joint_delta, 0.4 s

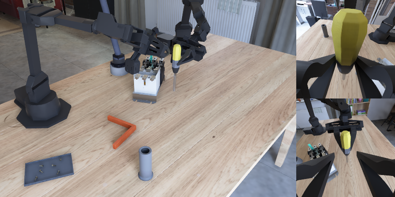R joints 25 7 89 56 65 102, 416 -132 277, 1 84 -55, 100 -3 -3, 45. L joints 44 30 68 57 49 108, 418 -52 208, -1 -86 -50, -100 0 3, 30. Camera 1019 -832 664, -59 60 -54, 72 69 -1

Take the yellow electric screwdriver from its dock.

R437451577420532526493 L500493469479520535490
